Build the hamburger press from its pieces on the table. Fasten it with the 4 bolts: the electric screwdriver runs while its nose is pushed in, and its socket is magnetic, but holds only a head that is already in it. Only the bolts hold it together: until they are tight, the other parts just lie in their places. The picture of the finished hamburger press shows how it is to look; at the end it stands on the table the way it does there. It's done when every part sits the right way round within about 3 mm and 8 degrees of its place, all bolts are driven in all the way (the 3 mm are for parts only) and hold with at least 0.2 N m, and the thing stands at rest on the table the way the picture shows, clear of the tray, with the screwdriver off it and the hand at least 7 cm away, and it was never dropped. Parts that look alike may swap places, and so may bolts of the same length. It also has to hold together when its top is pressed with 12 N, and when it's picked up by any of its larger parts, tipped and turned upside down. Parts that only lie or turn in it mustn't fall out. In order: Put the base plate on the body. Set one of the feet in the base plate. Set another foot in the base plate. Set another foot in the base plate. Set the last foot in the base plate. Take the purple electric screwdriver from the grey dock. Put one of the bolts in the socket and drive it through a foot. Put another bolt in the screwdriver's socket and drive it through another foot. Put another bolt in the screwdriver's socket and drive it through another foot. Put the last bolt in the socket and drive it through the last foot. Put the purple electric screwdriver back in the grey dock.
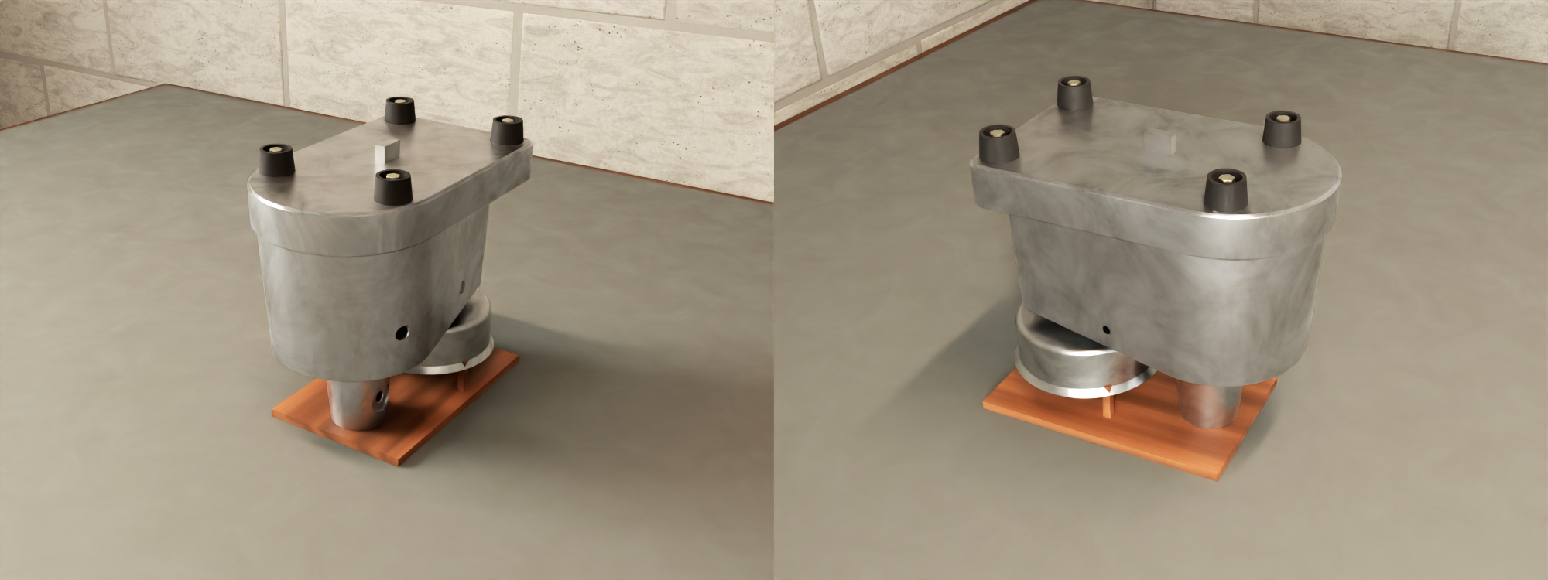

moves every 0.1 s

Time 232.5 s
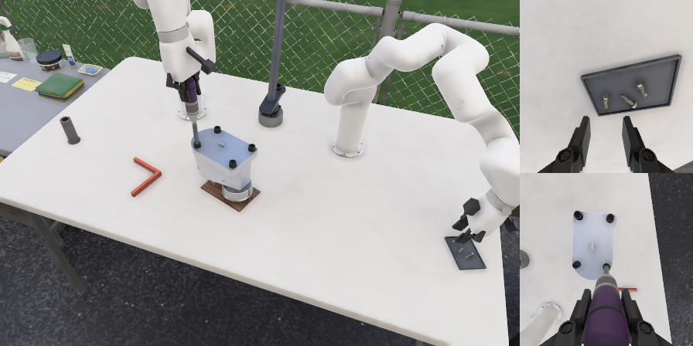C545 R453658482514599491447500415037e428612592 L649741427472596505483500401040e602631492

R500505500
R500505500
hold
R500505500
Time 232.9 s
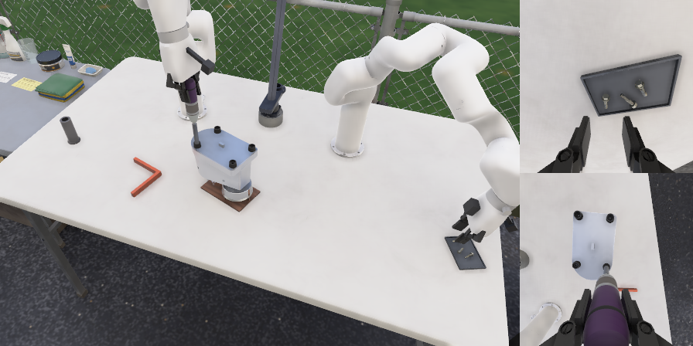C545 R453658482514599491447500415037e428612592 L649741427472596505483500401040e602631492

hold
R500506500
hold
hold
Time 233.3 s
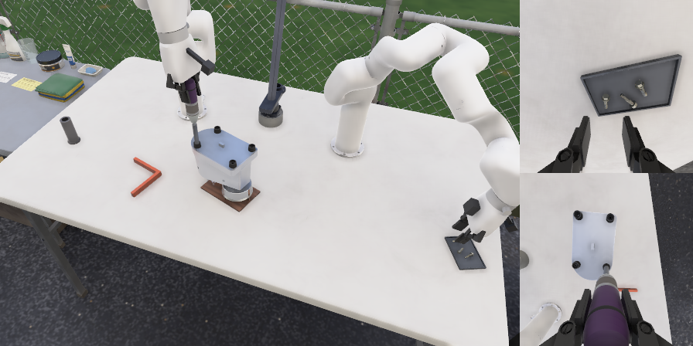C545 R453659482514599491447500415037e428612592 L649741427472596505483500401040e602631492

hold
hold
R500505500
hold
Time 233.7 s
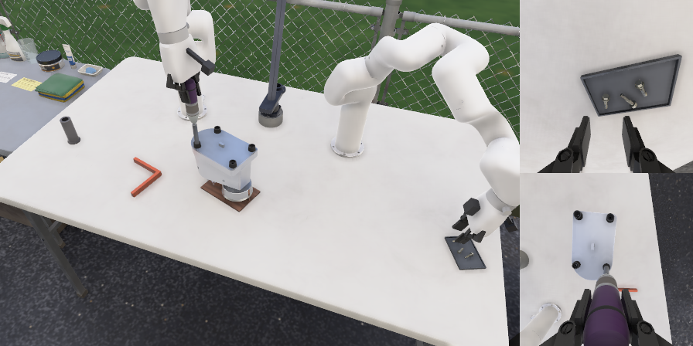C545 R453659482514599491447500415037e428612592 L649741427472596505483500401040e602631492

R500505500
R500506500
hold
hold
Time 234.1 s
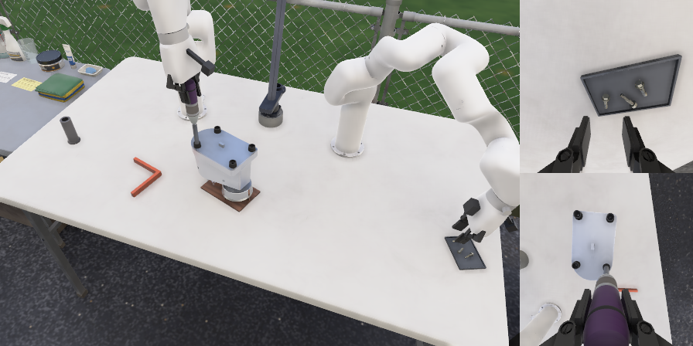C545 R453659482514599491447500415037e428612592 L649741427472596505483500401040e602631492

hold
hold
hold
hold
